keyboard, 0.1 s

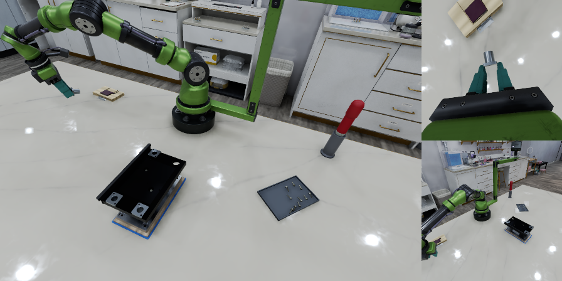R -540 432 733, 22 95 22, 60 5 -80, 26. Camera 500, 4 67 74, 100 -6 0

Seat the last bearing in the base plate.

> d15 r11 s13 e2 j2 x26
